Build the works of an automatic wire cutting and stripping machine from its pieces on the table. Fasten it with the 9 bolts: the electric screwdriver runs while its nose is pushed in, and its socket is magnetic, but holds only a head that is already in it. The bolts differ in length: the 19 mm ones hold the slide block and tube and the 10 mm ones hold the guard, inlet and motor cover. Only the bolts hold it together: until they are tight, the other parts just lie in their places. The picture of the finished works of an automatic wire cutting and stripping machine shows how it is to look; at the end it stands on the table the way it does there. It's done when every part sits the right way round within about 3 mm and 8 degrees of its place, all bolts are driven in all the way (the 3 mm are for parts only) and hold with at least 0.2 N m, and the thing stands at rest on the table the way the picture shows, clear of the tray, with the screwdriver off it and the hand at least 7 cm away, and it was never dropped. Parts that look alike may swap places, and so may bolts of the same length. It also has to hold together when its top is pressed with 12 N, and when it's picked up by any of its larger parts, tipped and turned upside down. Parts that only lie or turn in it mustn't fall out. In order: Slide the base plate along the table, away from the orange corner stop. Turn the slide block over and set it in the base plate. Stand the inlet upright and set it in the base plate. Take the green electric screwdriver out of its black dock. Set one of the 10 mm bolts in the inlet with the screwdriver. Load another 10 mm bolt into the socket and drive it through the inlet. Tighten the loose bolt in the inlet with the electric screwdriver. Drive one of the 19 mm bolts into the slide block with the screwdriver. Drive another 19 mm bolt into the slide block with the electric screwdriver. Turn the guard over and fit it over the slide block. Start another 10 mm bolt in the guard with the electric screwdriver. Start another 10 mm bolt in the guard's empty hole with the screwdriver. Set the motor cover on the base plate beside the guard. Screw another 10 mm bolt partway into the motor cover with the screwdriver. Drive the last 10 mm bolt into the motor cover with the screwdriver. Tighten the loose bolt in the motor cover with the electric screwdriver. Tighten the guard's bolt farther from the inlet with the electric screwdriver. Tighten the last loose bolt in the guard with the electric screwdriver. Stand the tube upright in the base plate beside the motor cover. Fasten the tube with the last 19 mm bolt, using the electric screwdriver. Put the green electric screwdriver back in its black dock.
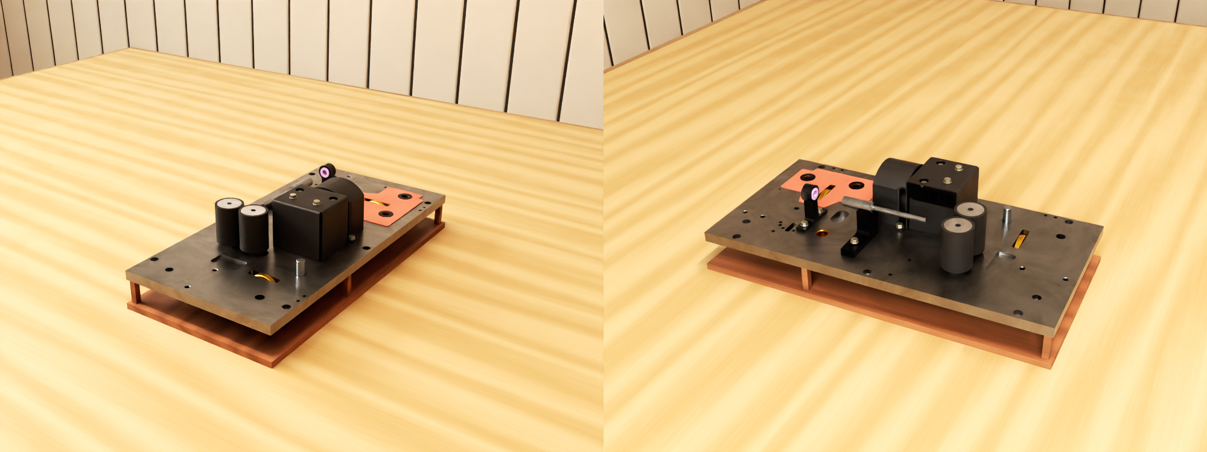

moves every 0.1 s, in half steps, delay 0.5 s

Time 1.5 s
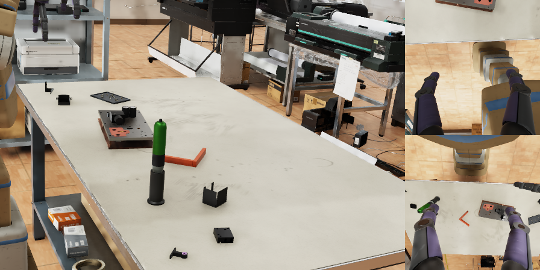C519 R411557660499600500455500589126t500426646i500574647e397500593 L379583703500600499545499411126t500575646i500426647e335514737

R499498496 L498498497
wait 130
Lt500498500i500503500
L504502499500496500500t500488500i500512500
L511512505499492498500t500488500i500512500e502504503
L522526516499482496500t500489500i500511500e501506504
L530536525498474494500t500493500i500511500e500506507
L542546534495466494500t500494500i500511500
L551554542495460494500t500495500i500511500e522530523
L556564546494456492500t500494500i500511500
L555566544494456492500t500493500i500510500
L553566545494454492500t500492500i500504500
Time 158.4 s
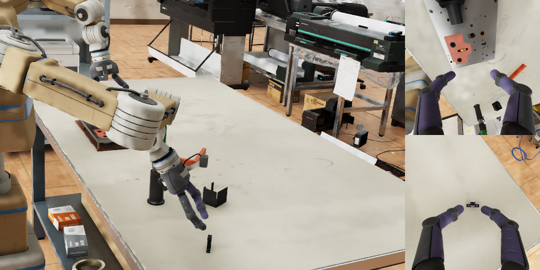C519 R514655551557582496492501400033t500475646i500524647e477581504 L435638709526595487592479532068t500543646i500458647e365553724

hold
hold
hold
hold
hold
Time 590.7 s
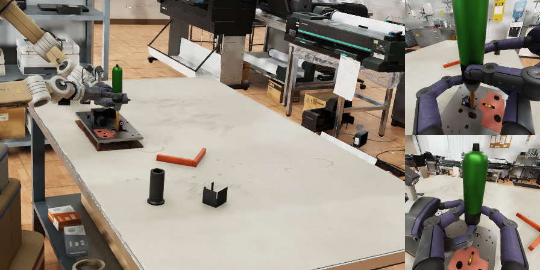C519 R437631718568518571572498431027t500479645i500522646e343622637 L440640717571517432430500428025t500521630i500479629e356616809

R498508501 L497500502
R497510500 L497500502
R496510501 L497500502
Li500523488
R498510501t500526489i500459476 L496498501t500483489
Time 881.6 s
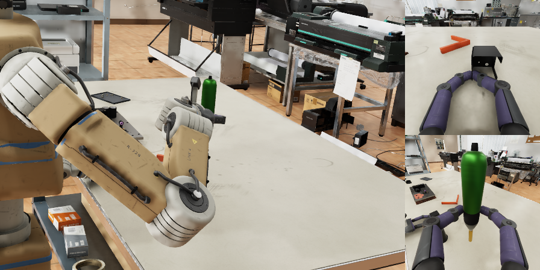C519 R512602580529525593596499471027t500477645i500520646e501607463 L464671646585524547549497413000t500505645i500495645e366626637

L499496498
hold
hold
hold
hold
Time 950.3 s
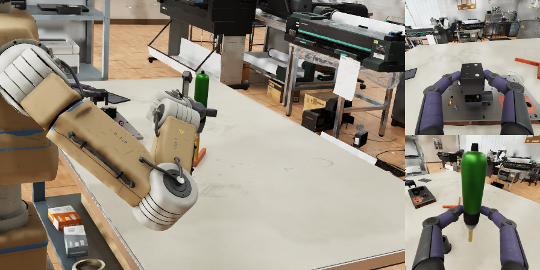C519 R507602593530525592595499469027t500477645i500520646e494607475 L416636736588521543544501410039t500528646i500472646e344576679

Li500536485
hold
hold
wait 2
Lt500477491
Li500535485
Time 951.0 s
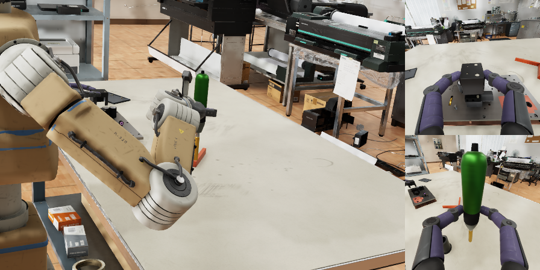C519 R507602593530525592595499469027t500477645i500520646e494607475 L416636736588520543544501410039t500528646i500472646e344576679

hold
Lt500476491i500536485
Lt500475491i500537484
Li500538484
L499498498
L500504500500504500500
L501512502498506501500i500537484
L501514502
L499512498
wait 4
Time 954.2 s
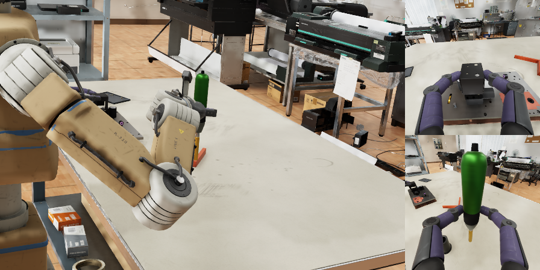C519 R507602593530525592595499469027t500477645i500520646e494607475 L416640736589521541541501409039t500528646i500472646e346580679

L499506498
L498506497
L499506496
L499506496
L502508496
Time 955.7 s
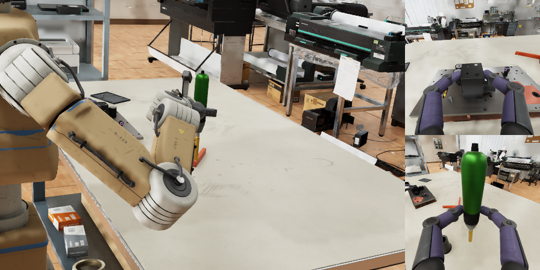C519 R507602593530525592595499469027t500477645i500520646e494607475 L417648736589520541541501409039t500528646i500472646e351590678

L499504496
L499502496
L500502497
L500500497
L500500497
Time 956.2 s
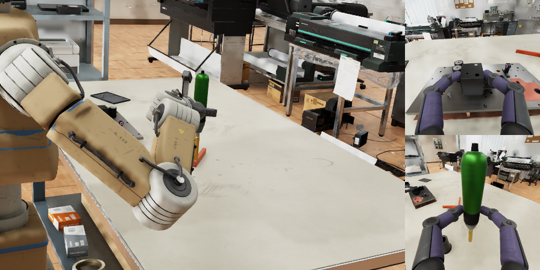C519 R507602593530525592595499469027t500477645i500520646e494607475 L417651736589520541541500409039t500528646i500472646e353594677

Li500536485
L498498497
L499500498
hold
L500496497
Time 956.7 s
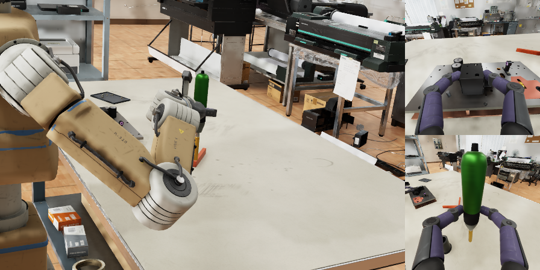C519 R507602593530525592595499469027t500477645i500520646e494607475 L417653736589520541541500409039t500527646i500472646e353596676

hold
Li500537485
hold
hold
hold
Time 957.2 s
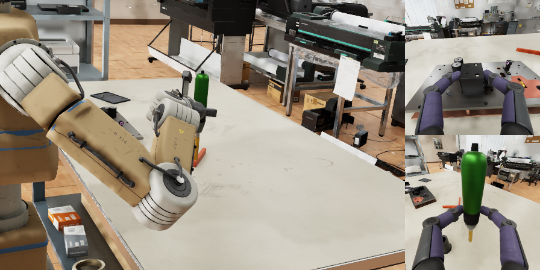C519 R507602593530525592595499469027t500477645i500520646e494607475 L416653736589520541541501409039t500527646i500472646e353597675

hold
hold
Li500536485
hold
hold
hold
Lt500475490
hold
hold
Li500537484
Lt500475490i500538484
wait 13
L499496498
L499494498
hold
L499494496
hold
L498496497
hold
hold
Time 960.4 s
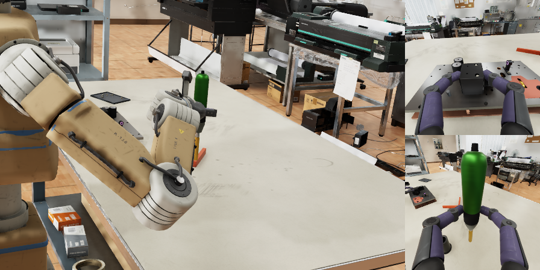C519 R507602593530525592595499469027t500477645i500520646e494607475 L416653736589520541541501409039t500527645i500472646e353597675

hold
hold
hold
Le495504496
hold
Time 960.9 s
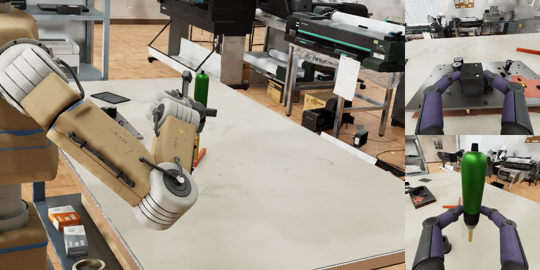C519 R507602593530525592595499469027t500477645i500520646e494607475 L416653736589520541541501409039t500527645i500472646e353597675

hold
hold
hold
hold
hold
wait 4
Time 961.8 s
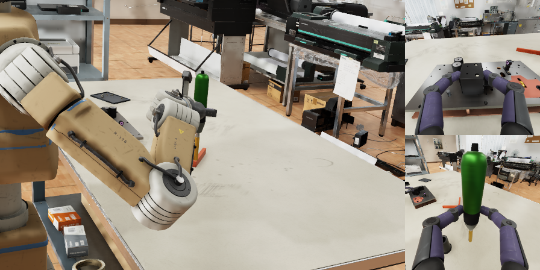C519 R507602593530525592595499469027t500477645i500520646e493607475 L416653736589520541541501409039t500527645i500472646e352597675

hold
Li500537485
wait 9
Lt500478492i500533488
Lt500491498i500514497
Lt500501500i500499500
Lt500503500i500498500
Lt500504500i500496500
Lt500507500i500495500
Li500495500
Li500497500
Li500499500
hold
hold
hold
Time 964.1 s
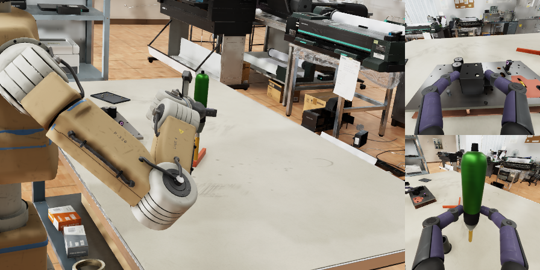C519 R507602593530525592595499469027t500477645i500520646e494607475 L416653736589520541541501409048t500532646i500467646e352597675

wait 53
L501494494
hold
L501494494
L501496494
L501496494
L500496493
hold
Rt500527488i500462479 L501494494
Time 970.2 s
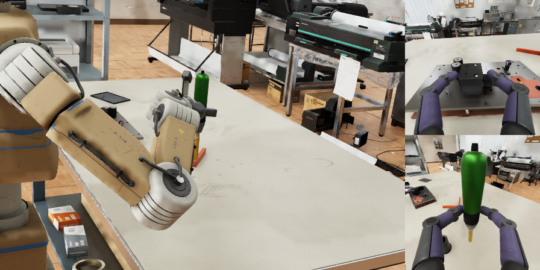C519 R507602593530525592595499469027t500477645i500520646e493607475 L416653736589520541542500409055t500536646i500464646e352596675

Ri500464480 L502496496
L502496496
hold
Ri500464479
L499496498
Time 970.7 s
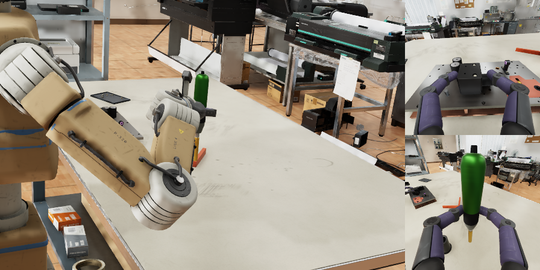C519 R507602593530525592595499469021t500479645i500516645e493607475 L417653735589520541542501409055t500536646i500464646e352595676

L497496500
L497496500
L497496500
L498496501
L498496501
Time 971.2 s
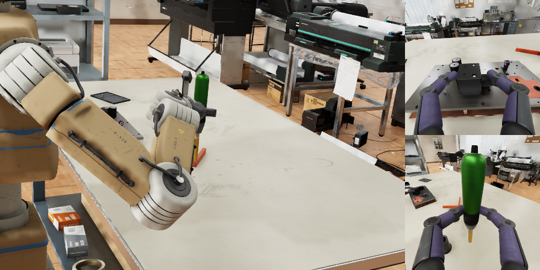C519 R507602593530525592595499469021t500479645i500517645e494607475 L417653735589520541541501409056t500536646i500464646e352595676

L497496500
hold
hold
hold
hold
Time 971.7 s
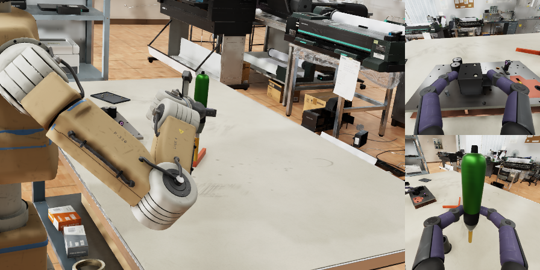C519 R507602593530525592595499469021t500479645i500517645e493607475 L417653735589520541541501409055t500536646i500464646e352596675

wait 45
L495490496
L491486494
L479474488
L470466482
L467462482
L475470483
L486480491
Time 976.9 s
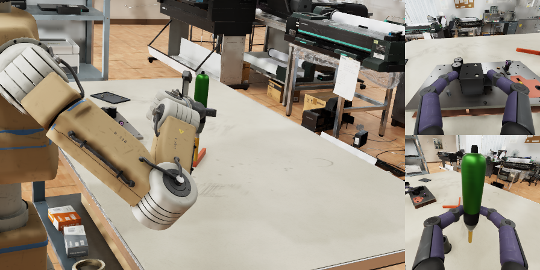C519 R507602593530525592595499469021t500479645i500517645e494607475 L416653736589520541542501409055t500536646i500464646e352596675

hold
L499494496
L499496496
hold
hold
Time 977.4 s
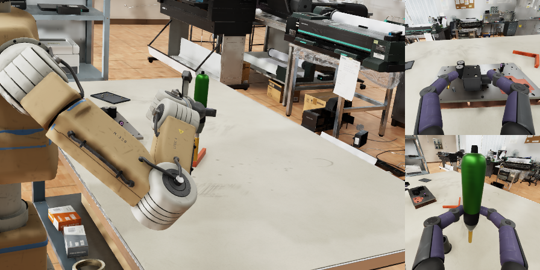C519 R507602593530525592595499469021t500479645i500517645e493607475 L409646732589520541542501409055t500536646i500464646e346586677

Lt500506502i500495502
Lt500518504i500482503
Lt500530502i500471502
Lt500531499i500469499
Lt500520497i500477497
Lt500510497i500488497
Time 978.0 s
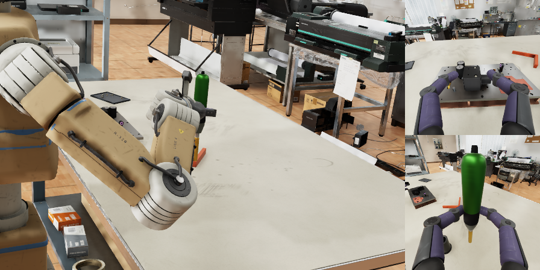C519 R507602593530525592595499469021t500479645i500517645e494607475 L409646732589520541541501409055t500536646i500464646e346585677

hold
hold
hold
hold
hold
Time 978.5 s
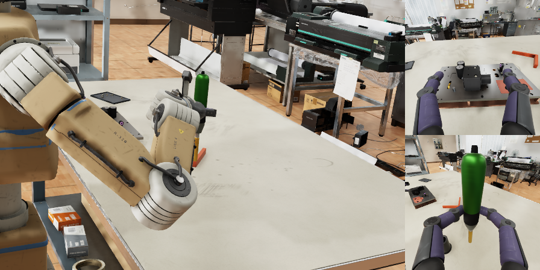C519 R507602593530525592595499469021t500479645i500517645e494607475 L409646732589520541541501409124t500572648i500430648e346585677

hold
Ri500464480
hold
hold
hold
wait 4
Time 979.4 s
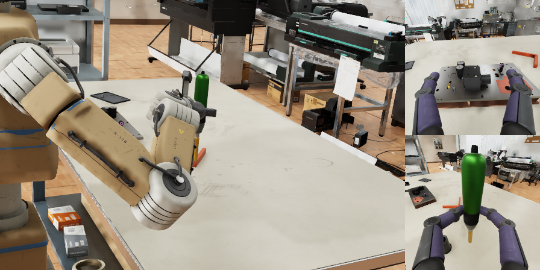C519 R507602593530525592595499469021t500479645i500517645e494607475 L409646732589520541541501409126t500575646i500426646e346585677

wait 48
R498498497 L502494499t500492500i500509500
R493500498498496494500 L510490500494500502500t500487500i500512500
R486506501498490487500 L526484501485502506500t500488500i500512500
R475516503496482481500 L547476503474502509500t500491500i500511500
R466526508494476472500 L566472502468504514500t500494500i500511500
R457530512494472465500 L586468499459506518500t500495500i500511500
R452534515495468459500 L597470494457510522500t500495500i500511500
R453532514495468459500 L598476488459514525500t500493500i500511497
R452534513497466458500 L600484481463516527500t500492500i500512493
R451534514498466457500 L599490472468516531500t500492500i500513487
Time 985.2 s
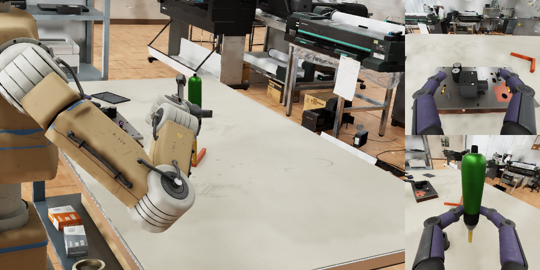C519 R503605594525524594597488478021t500479645i500517645e493608474 L416643733588529537541491409102t500560646i500442647e344579679

R451534514501466457500 L593496462475518533500t500492498i500512486
R451534511504466458500 L589500445481522539500t500492495i500510490
R451534508505466456500t500527487 L581506431489524545500t500492492i500510496
R454534509508468457500 L566514424499526553500t500491489i500510499
R452534513510468456500 L553524419509526560500t500489489i500512500
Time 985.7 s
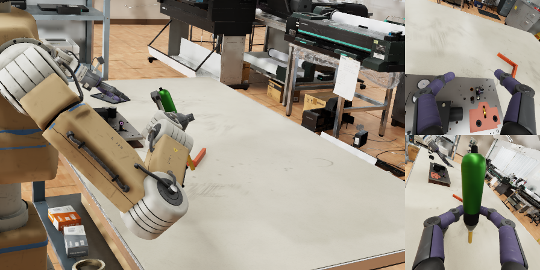C519 R491614598506523597588454506021t500479645i500517645e490611475 L442639731583554513536467413073t500550646i500460642e348572681

R452536513511468457500 L532536415521524569500t500491492i500511500e650448467
R454536511511468457500e507500527 L510542416526520573500t500493496i500505500
R453536510514468458500 L494542428528516569500t500495499i500504500
R454532511517470458500 L486538441525512558500t500495500
R452534513518470460500 L481532457520508545500t500492500
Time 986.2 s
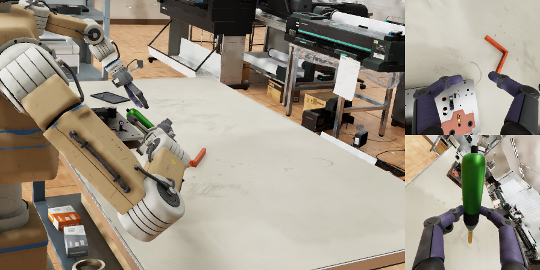C519 R478624602485520597559424525021t500479645i500517645e488613477 L462641715558581491529469410042t500536636i500477631e376568685

R455530513519472461500 L484520475513504528500
R459526512518474464500 L488510487508502514500t500494500
R467520509516478471500 Lt500496500
R478514507510484480500 Lt500496500
R486508505508490487500 Lt500500499i500502499
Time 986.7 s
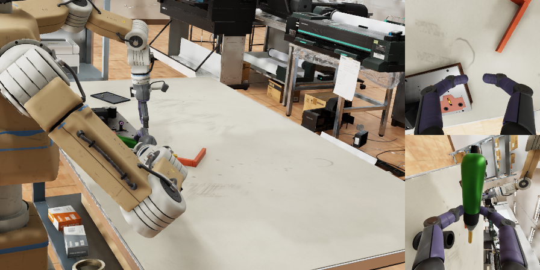C519 R466634605465517592519405525021t500479645i500517645e488615484 L463652698507600505523503403023t500525631i500485631e409560674

Lt500498498i500505497
L498496497t500498500i500499500
R498496497
Li500497502
Li500499501
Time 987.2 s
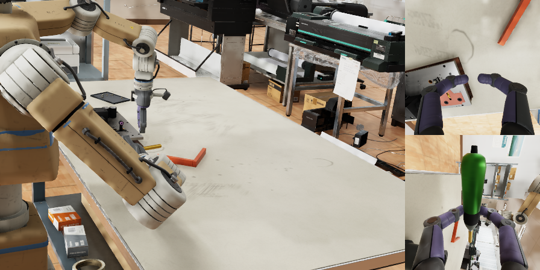C519 R457641608452515586491401512021t500479645i500517645e488615492 L462654696498600509521509403014t500517631i500486631e416561669

hold
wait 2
B500502499
B499505498
B498510497
B496515496
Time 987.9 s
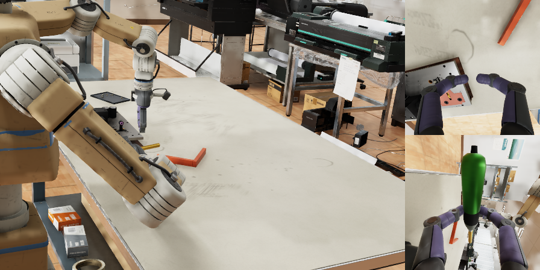C519 R456641609451515586489401511021t500479645i500517645e488615493 L462654696498600509521509403013t500515630i500485631e417561669

B495519494
B495524493
B494529492
B493533490
B491537488
B491541488
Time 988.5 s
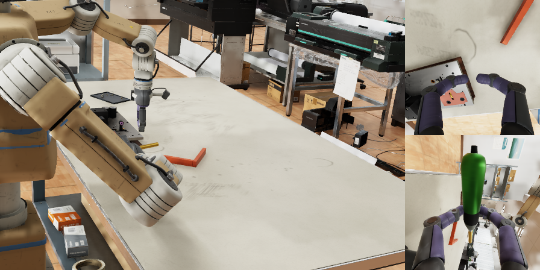C519 R455641611452515587489401511021t500479645i500517645e485615495 L461654698498600509520510402013t500515630i500485631e415561672

B490545487
B489550485
B489552484
B488555484
B487559483
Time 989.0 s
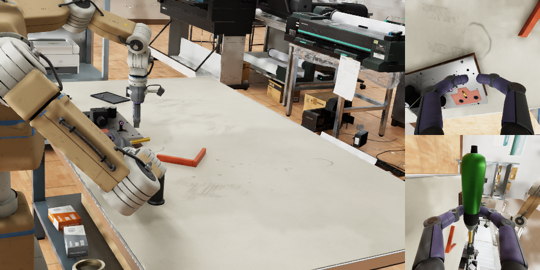C519 R447641621455515588490401511021t500479645i500517645e473615504 L455654708498600509517509402013t500515630i500485631e409561683

B487562481
B487563481
B486566480
B486567480
B485571479
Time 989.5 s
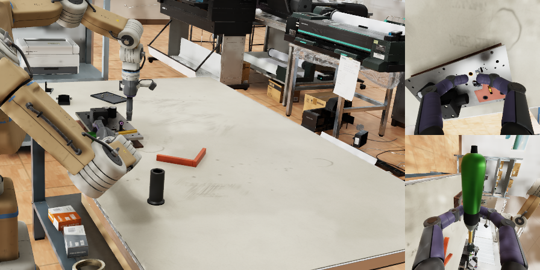C519 R434641639460515590490401512021t500479645i500517645e455615521 L448654726499600509512509401013t500515630i500485631e400562703

B485572479
B485571479
B485571478
B485572478
B485572479
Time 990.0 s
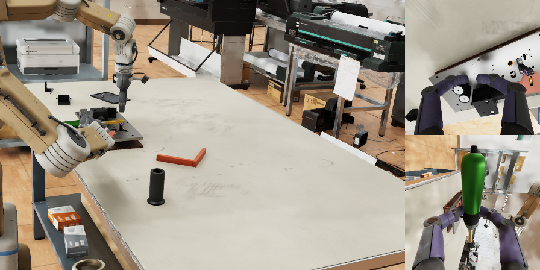C519 R420641663466515593491401513021t500479645i500517645e432615543 L439654748499600509505509401013t500515630i500485631e390562729

B484574478
B485573478
B485571478
B485569479
B486567480
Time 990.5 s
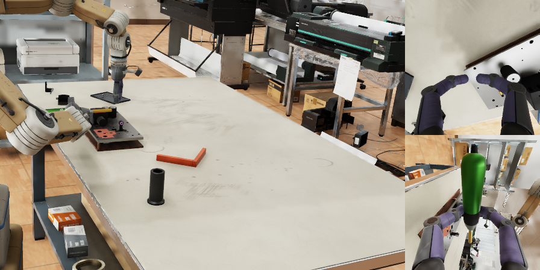C519 R405641691473515595492401513021t500479645i500517645e408615571 L431654774500600509497509400013t500515630i500485631e381562759

B486567480
B487562481
B487562482
B487559483
B488555483
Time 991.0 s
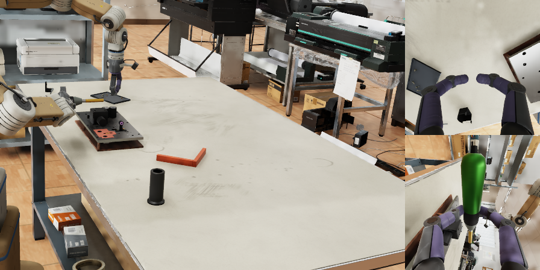C519 R393641719481515597493401514021t500479645i500517645e387615599 L425654801501600509489509401013t500515630i500485631e374562789

B489552484
B490549485
B490545487
B491541488
B492537489
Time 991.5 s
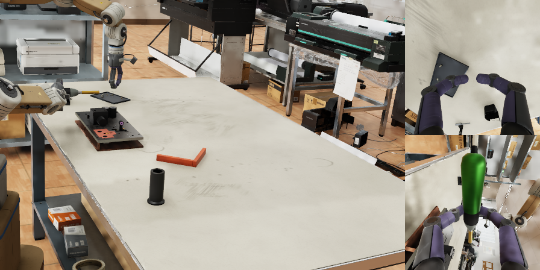C519 R384641745487515598494401514021t500479645i500517645e370615626 L422654825501600509483509402013t500515630i500485631e370562816

B493533490
B494528491
B495523493
B495519494
B496515496
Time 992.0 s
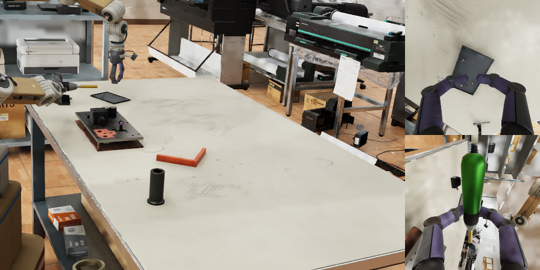C519 R379641765492515599495401515021t500479645i500517645e358615647 L420654842502600509478509403013t500515630i500485631e368562837

B498509497
B499505499
hold
hold
hold
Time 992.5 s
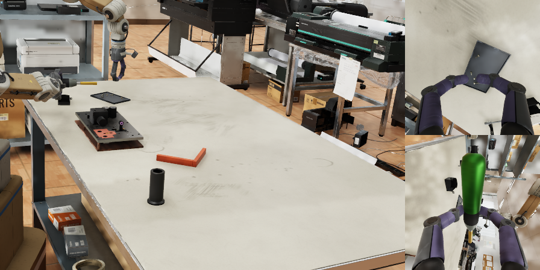C519 R376641777495515599495401515021t500479645i500517645e352615659 L420654852502600509475509404013t500515630i500485631e368561848

hold
hold
hold
hold
hold
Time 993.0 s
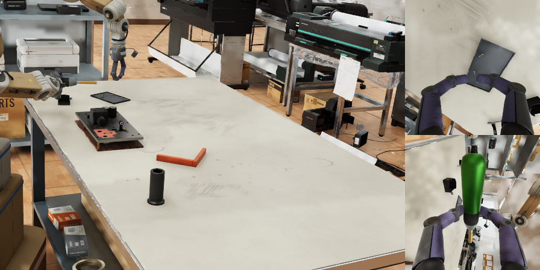C519 R376641779496515599495401515021t500479645i500517645e351615661 L420654855502600509474509404013t500515630i500485631e368561851

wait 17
R493502500 L491502501
R486512505500498500500 L484512505500498500500
R479526508 L468526511500496500500
R474538512500496500500 L456538515500496500500
R471536511500496500500 L456536515502496499500
R479526508 L468526511502496499500
R487512502502498499500 L482514506
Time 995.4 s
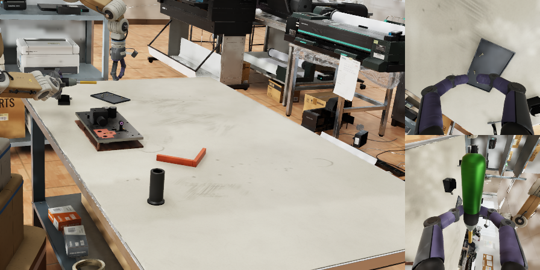C519 R375642779496515599495401515021t500479645i500517645e351615662 L420654855502600509474509404013t500515630i500485631e367562851

hold
R497498500500500500500
L496496498
hold
R498496497
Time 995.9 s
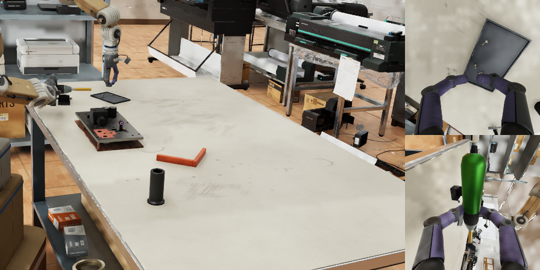C519 R370650782493515599495401515021t500479645i500517645e349619665 L412663858502599510478510403013t500515630i500485631e363565859

hold
hold
hold
hold
Ri500465481
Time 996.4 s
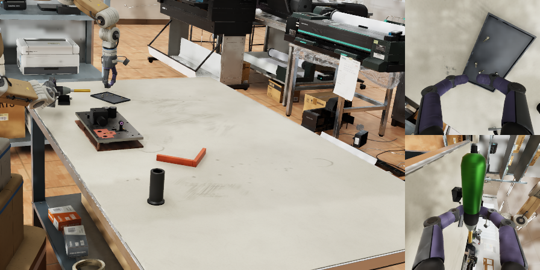C519 R369651782493515599495401514021t500479645i500517645e348619666 L411664859502599510478510403013t500515630i500485631e363565860

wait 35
L499494498500498500500
L496488498500490500500
L496480498499478498500
L495468496496460498500
L495460494495444496500
L493458490495426496500
L492464489495416496500
L492476489493412498500
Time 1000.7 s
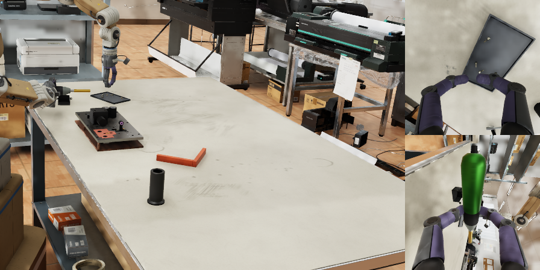C519 R369651782493515599495401514021t500479645i500517645e348619666 L411663859502600510483510402013t500515630i500485631e363565860

L491494487493412498500e500506500
Re504498502 L491512487493408498500
L491524487496410498500
L493528490496420498500
L490540493496432501500
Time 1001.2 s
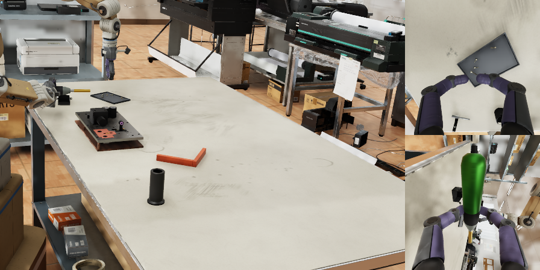C519 R369651782493515599495401514021t500479645i500517645e348619666 L410654857501600506541505409013t500515630i500485631e361563863

L496530495497448500500
L498520497498468501500
L498506497500486500500
hold
hold
